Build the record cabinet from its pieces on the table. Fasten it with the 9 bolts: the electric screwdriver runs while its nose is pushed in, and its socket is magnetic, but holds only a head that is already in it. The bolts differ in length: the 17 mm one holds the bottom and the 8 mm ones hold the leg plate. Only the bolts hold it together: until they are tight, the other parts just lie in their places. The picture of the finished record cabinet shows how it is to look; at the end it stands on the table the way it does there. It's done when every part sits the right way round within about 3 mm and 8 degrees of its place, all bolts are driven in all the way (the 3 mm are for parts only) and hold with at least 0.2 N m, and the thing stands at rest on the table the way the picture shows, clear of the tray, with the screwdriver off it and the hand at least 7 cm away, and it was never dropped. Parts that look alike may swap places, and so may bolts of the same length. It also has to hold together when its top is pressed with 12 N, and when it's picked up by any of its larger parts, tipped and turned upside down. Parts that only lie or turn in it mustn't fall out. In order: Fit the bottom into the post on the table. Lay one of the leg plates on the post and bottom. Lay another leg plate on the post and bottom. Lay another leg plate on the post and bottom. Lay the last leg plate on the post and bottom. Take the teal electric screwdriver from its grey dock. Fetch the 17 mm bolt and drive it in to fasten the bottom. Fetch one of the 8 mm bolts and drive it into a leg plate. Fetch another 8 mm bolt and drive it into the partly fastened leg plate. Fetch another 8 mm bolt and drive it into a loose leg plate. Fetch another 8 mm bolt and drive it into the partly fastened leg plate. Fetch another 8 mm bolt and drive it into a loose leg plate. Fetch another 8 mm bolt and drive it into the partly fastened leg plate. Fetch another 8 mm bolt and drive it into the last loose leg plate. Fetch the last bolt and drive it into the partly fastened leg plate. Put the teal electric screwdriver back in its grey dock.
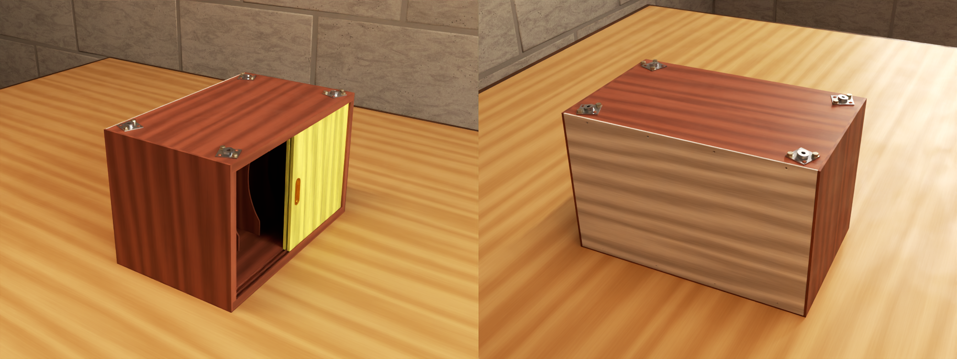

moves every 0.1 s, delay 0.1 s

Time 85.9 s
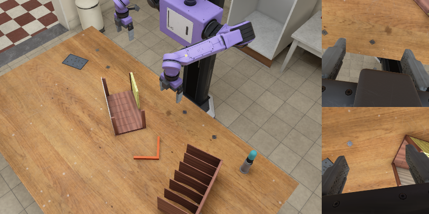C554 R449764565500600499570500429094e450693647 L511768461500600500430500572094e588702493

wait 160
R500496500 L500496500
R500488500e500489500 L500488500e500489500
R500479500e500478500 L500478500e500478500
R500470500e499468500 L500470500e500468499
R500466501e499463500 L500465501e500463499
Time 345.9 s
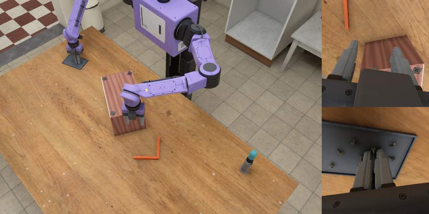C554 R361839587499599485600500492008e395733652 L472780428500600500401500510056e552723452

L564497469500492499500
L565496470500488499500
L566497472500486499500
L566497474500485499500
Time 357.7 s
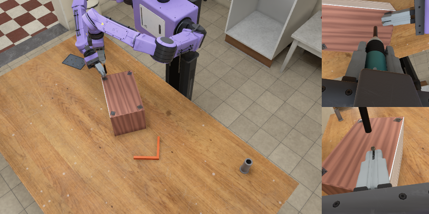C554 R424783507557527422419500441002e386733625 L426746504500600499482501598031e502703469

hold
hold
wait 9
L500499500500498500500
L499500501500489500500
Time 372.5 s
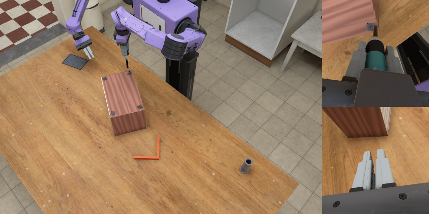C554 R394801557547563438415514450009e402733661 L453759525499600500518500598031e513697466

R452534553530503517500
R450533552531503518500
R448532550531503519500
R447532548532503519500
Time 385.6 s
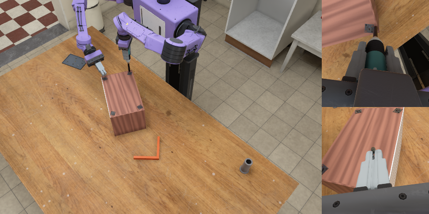C554 R424782507554540426419500441002e386733627 L455767525500600500518500598031e512701465

R501500500 L492469493500486500500e507483506
Re500504501 L484465485500475500500
L476464477500466500500
L467466469500459500500
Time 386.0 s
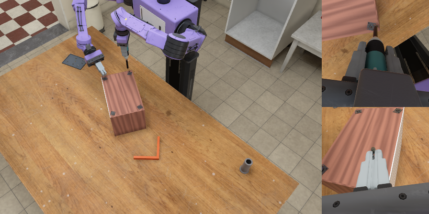C554 R424782507554540426419500441002e386734627 L451756523500600500501500600031e515694468

L460470464500457500500e495480516
L455476462500455500500
L455483465499456501500e482489517
L458491471499459501500
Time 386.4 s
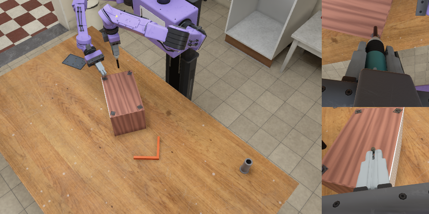C554 R424782507554540426419500441002e386734627 L440747513501600501459500591031e514689472

L465497479499465501500
L475502487500475501500
L485504494500484501500
L493503498
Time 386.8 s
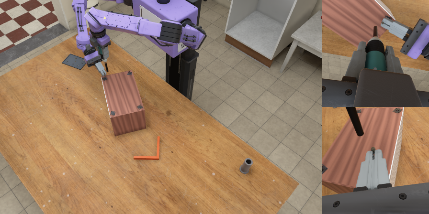C554 R424782507554540426419500441002e386734627 L428746504500600500426500567031e508687478

hold
L499500500500499500500
hold
hold
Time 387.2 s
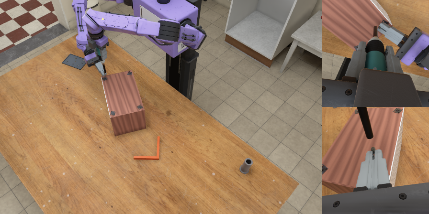C554 R424782507554540426419500441002e386734627 L426746504500600500421500561031e507687479

hold
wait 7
L500499501
L498501503
L496504505
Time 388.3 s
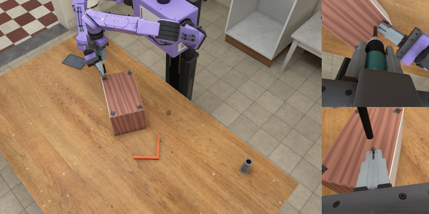C554 R424782507554540426419500441002e386734627 L426747504500600500421500561031e506687479

L495506507
L495507506
L497506504
L499504502
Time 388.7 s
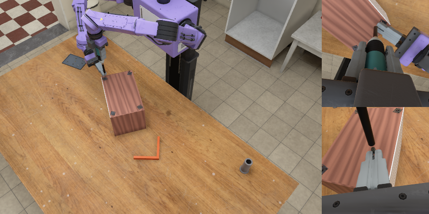C554 R424782507554540426419500441002e386734627 L424748506500600500421500561031e505687480

hold
hold
hold
hold
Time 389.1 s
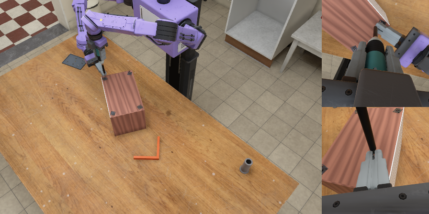C554 R424782507554540426419500441002e386734627 L424750506500600500421500561031e504688480

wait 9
L500500500
hold
L500501500500510500500
L500501500500524500500
L500501501500536500500
L500500501500541500500
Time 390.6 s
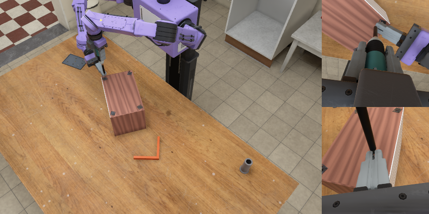C554 R424782507554540426419500441002e386734626 L424750506500600500435500576031e503689479

L500499501500543500500
L500499501500544500500
L500500501500544500500
L500501501500544500500
